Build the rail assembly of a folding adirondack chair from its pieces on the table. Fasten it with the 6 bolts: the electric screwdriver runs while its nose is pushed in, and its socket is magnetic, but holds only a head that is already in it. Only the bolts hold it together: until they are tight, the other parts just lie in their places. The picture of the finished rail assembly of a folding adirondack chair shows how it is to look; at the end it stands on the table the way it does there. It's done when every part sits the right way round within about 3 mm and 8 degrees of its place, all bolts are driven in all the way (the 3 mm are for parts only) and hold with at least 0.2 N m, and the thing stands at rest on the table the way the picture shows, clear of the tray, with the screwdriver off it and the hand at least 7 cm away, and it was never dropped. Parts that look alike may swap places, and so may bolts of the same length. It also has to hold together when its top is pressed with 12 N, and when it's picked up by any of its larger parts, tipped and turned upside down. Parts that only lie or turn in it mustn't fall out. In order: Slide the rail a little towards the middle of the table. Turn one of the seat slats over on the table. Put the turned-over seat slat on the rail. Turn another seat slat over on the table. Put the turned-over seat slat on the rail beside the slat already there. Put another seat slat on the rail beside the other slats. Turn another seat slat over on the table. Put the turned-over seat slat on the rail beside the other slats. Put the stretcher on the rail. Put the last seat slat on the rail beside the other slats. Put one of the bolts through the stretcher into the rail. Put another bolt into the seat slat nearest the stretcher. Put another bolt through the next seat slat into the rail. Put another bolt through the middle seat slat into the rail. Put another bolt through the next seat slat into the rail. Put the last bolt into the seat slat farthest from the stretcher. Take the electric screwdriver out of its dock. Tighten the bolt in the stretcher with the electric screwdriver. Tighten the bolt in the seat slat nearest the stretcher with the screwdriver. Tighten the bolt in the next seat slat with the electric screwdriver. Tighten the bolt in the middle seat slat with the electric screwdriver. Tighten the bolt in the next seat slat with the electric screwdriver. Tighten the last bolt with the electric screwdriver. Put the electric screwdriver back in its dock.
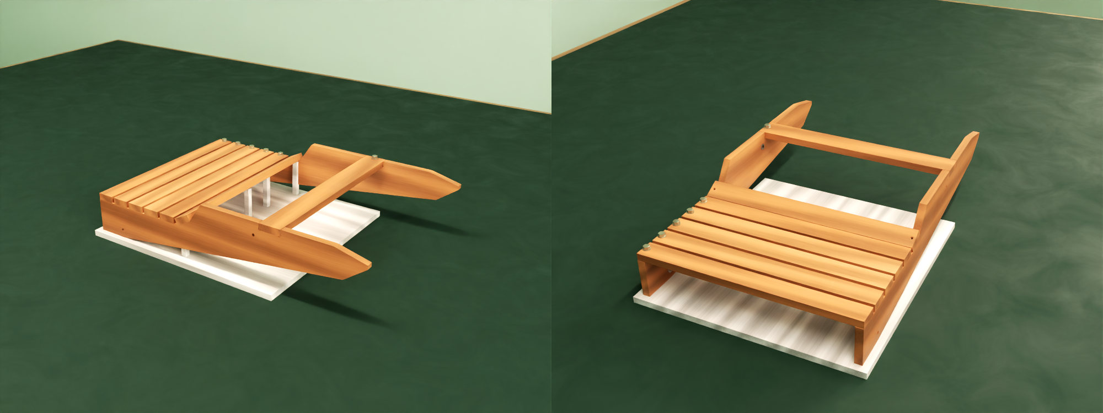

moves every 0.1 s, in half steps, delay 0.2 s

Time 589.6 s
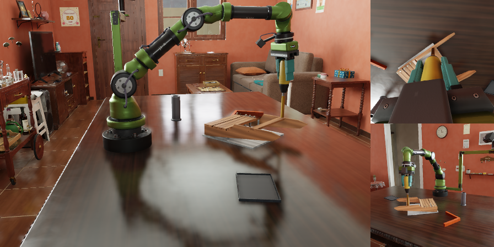C515 R592539555512599504536500407037e507487544

hold
hold
hold
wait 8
R500498497501500499500
R495500494503500494500
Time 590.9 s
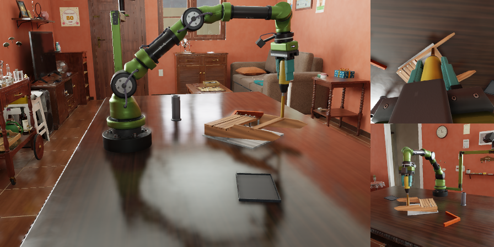C515 R592539555512599504536500407037e507487544

R488502487509500489500
R481504479516500482500
R474506472521500478500
R471508472522500477500
R470510473522500477500
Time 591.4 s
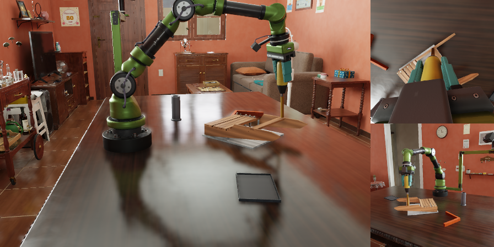C515 R587539551524596517537507407037e496476537

R471510475521500481500
R475510479518500484500
R484506485510500491500
R492494494
R501482501495500507500
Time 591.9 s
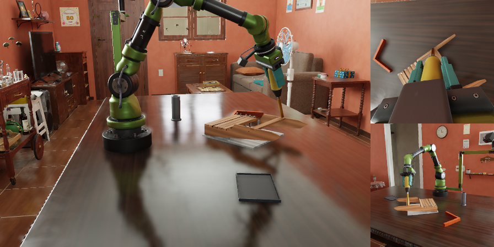C515 R581541545542584533539516409037e483468529

R505474514491500511500
R497476532485500514500
R488478549482500516500
R480482561481500518500
R476486568482500519500
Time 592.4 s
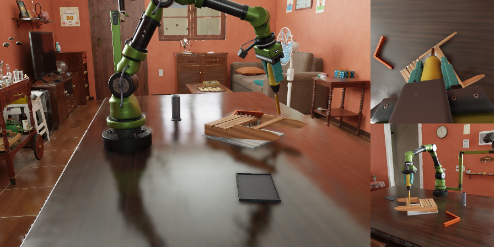C515 R580536551532592524538511408037e485469534

R473490574482500519500
R474496575481500518500
R477504573482500516500
R482512563488500514500
R491522546493500507500
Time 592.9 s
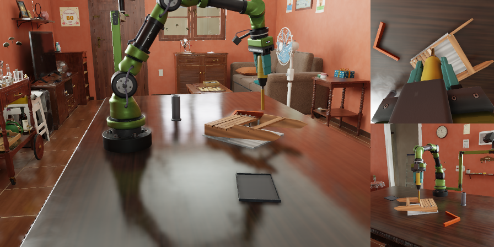C515 R573535571516599507536500407037e489472545

R499524528
R500514511
R500502503501500501500
hold
hold
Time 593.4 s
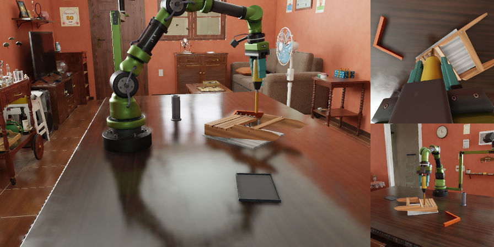C515 R572539577512599503536499407037e492475549

hold
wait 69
R497502500
R493506498
R492508500
R492508500
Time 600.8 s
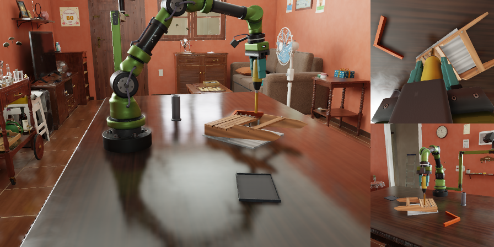C515 R572540577512599503536499407037e492474549

R494508500
R499504501
R500502500
hold
R500500500
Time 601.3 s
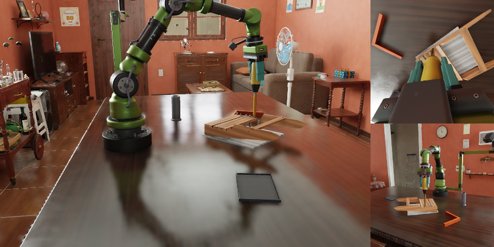C515 R571542577512599504536499407037e491474549

hold
hold
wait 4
R499498499
hold
R497500497
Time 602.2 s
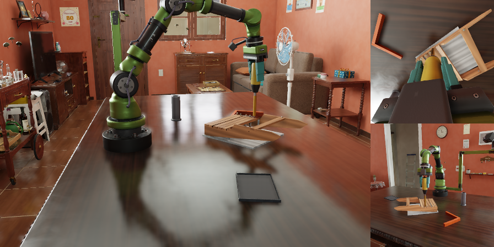C515 R571542577512599503536499407037e491474549

R496500496
hold
R499500499
R497500500
hold
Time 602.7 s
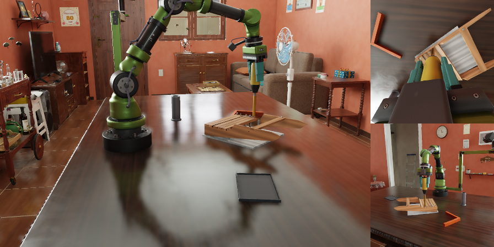C515 R570543577512599503536499407037e490473548

hold
hold
hold
hold
R499500499
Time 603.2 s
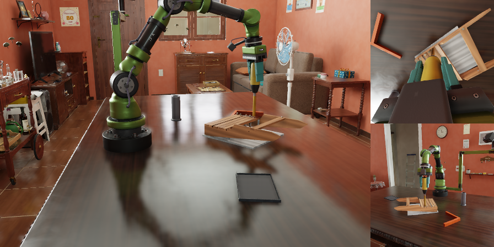C515 R570543577513599503536498407037e490473548

R497500497
hold
R496500498
hold
hold
hold
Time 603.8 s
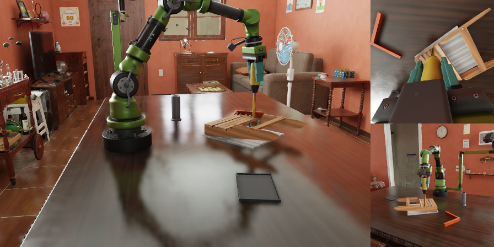C515 R569543576513599504536499407037e489473548

hold
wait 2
R500500500
R501500501
R503500503
R503500503
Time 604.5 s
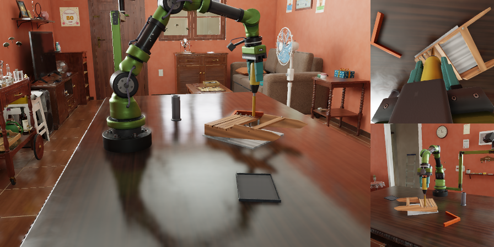C515 R570543576512599503536499407037e490473548

R503500503
hold
hold
hold
hold
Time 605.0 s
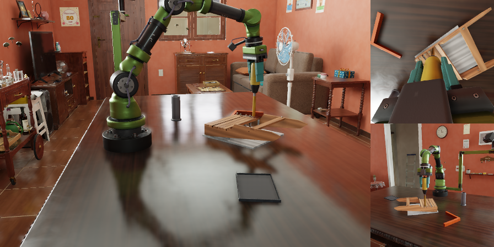C515 R570543577512599503536499407037e491474549

hold
hold
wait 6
R501500501
hold
hold
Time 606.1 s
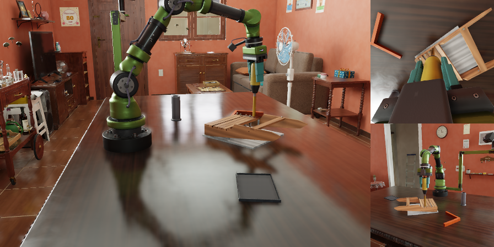C515 R570543577512599503536499407037e491474549

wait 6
R500500500
R500502500
R500506500
R501510499
R500510500
R500508500
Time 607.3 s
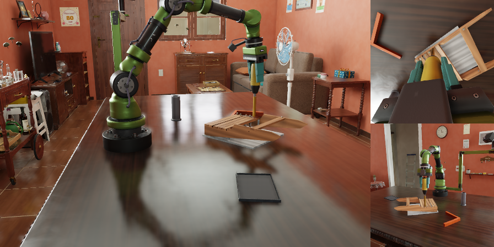C515 R570544577512599503536499407037e491474549

hold
hold
hold
hold
hold
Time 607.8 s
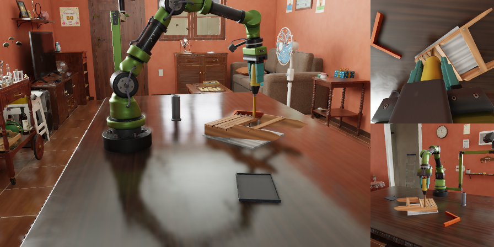C515 R570544577512599503536499407037e491474549

hold
hold
hold
R500508500
hold
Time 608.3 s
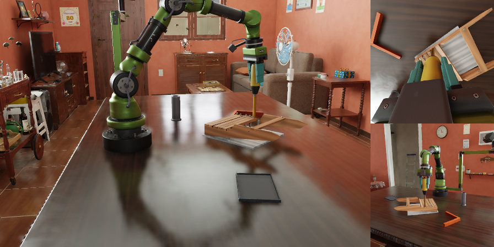C515 R570544577512599503536499407037e491474549

hold
R500508500
hold
hold
hold
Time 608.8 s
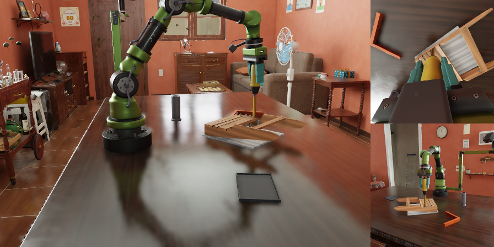C515 R570544577512599503536499407037e491474549

hold
hold
hold
hold
hold
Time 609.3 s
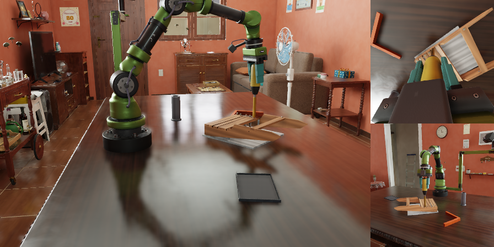C515 R570544577512599503536499407037e491474549

hold
hold
hold
R499506499
hold
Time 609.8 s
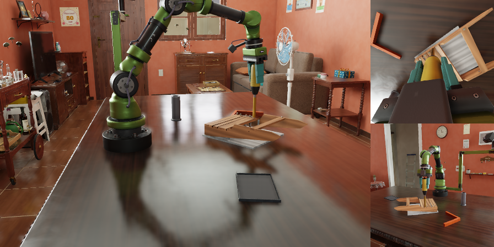C515 R570544577512599503536499407037e491474549

R501508499
hold
hold
R500508500
hold
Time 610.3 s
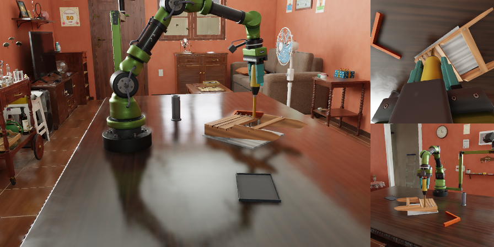C515 R570544577512599504536499407037e491474549

R500508500
hold
R500508500
hold
R500508500
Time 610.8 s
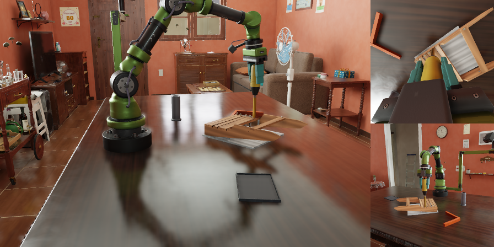C515 R570545577512599503536499407037e491474549

hold
R500508500
hold
R500508500
hold
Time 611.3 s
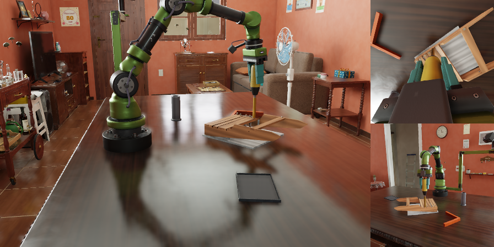C515 R570545577512599503536499407037e491474549

R500508500
hold
hold
R500508500
hold
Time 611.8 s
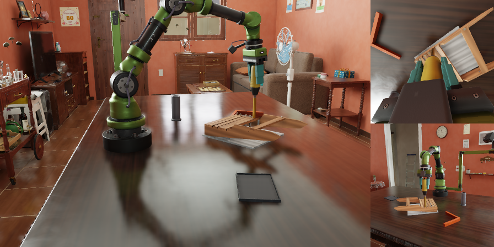C515 R570545577512599503537499407037e491474549

hold
R500508500
hold
hold
hold
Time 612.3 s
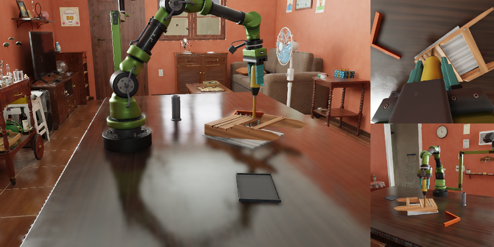C515 R570545577512599503536499407037e491474549

hold
R500506500
R499502499
R499498499
R501498499
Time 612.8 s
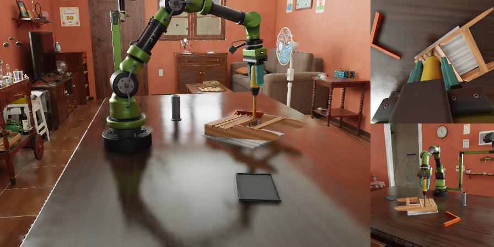C515 R570545577512599503536499407037e491474549

R501498499
hold
hold
hold
hold
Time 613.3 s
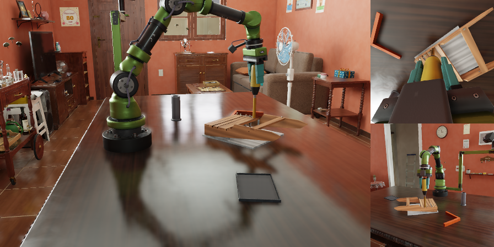C515 R570544577512599504536499407037e491474548

hold
hold
hold
hold
hold
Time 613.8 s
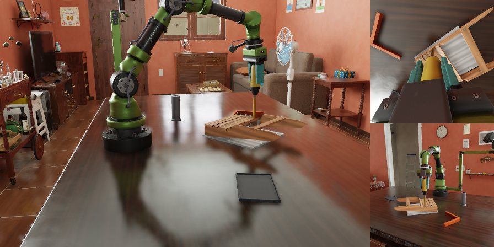C515 R570544577512599504536499407037e491474548

hold
hold
hold
hold
R496498496502500496500
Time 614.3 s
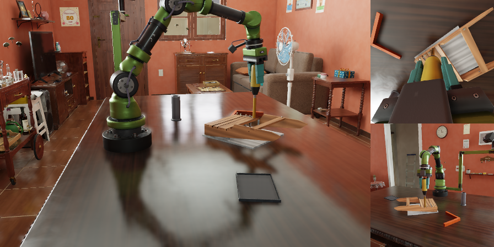C515 R570544577512599504536499407037e491474548

R489500491506498492500
R481502482513498485500
R473502473519500480500
R469504469522500477500
R469508469524500475500
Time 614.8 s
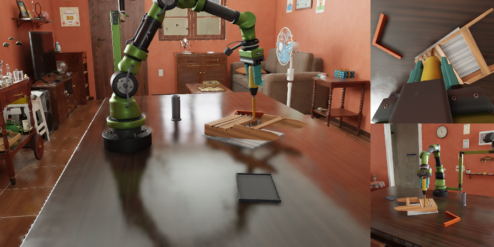C515 R566545573523596515537505407037e481468543

R470508470524500478500
R474508475519500482500
R482502484510500491500
R492492491504500499500
R503482503495500507500
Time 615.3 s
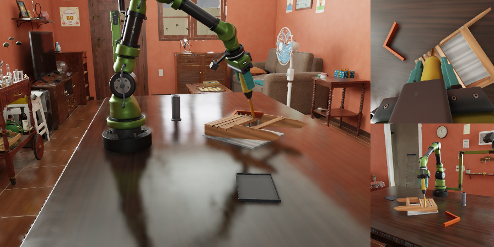C515 R559547566541585532539516409037e467462536

R512472513490500512500
R519474526482500516500
R525480536478500520500
R528486545475500523500
R531488545474500524500
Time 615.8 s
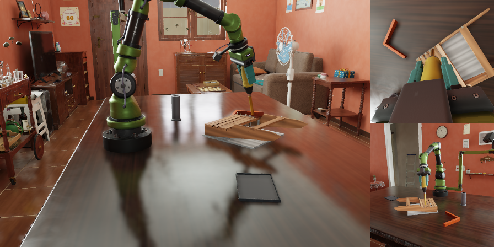C515 R563541571529593521538509408037e474464539

R527488541478500520500
R520490533482500516500
R510492520490500509500
R504496507
hold
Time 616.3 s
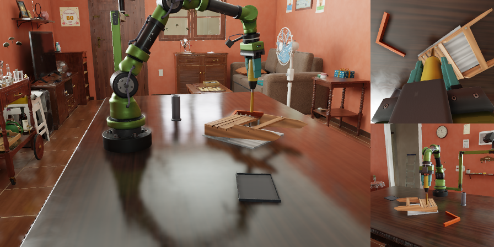C515 R568539580512599503537498407037e490473549

hold
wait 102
R499500501
R496504501
R493506504
R493510504
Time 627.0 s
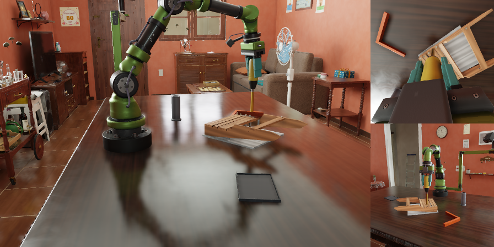C515 R568539580512599503537498407037e490473549

R494510503
R497508500
R500504500
R500502500
hold
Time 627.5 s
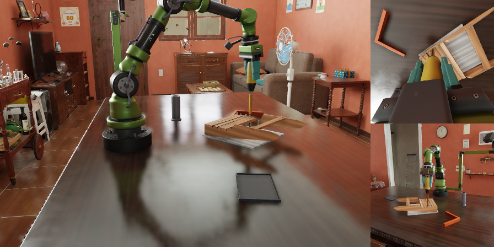C515 R567542581512599503537498407037e489473549

hold
hold
hold
hold
hold
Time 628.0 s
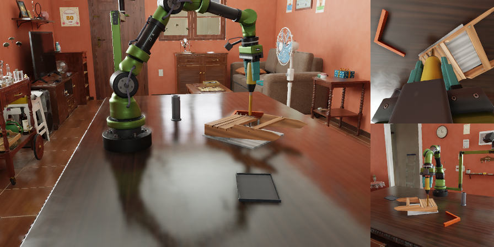C515 R567542581512599503537498407037e489473549

hold
R499500501
R497500500
R496500498
R496500498
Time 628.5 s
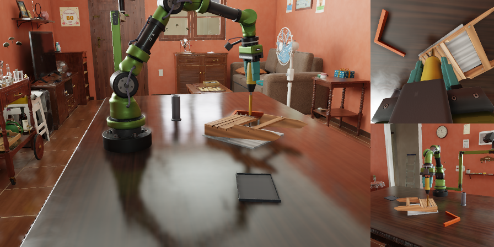C515 R567542581512599503537498407037e489473549

R497500497
hold
R499500499
hold
hold
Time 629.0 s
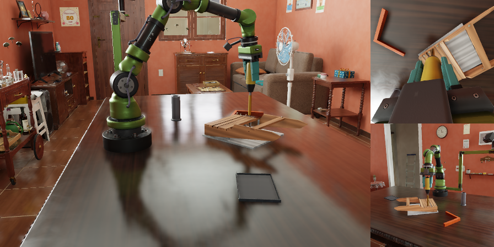C515 R566543581513599503537498407037e489472548

hold
hold
hold
hold
R499500499
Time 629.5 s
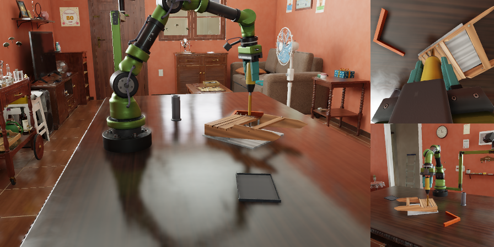C515 R566543580513599503537498407037e488472548

R497500497
hold
R497500500
hold
hold
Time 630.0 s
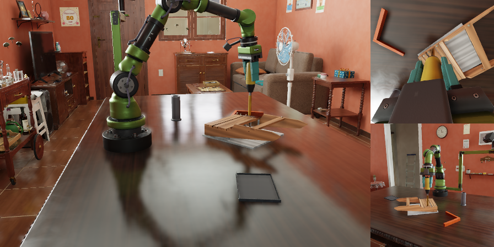C515 R566543580513599503537498407037e488472548

hold
hold
hold
hold
R500500503
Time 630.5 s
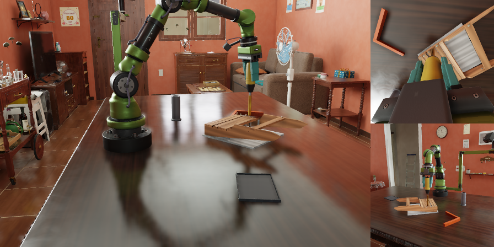C515 R566543580513599503537498407037e488472548

R501500504501500501500
R501500504
R503500503
hold
hold
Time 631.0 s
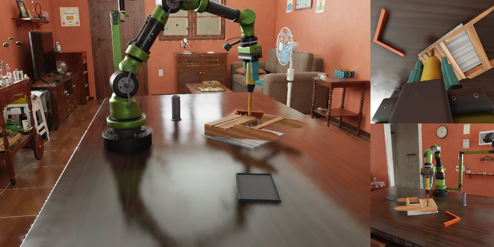C515 R566542581513599503537498407037e489472548

hold
hold
hold
hold
R501498501
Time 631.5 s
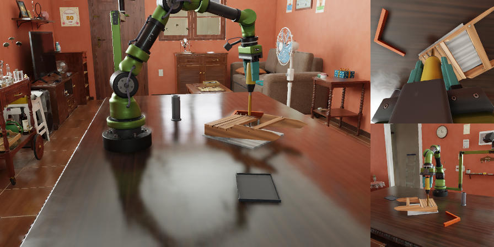C515 R567543581512599503537499407037e489472548

hold
R503496503
R504494504
R504496504
R503498503
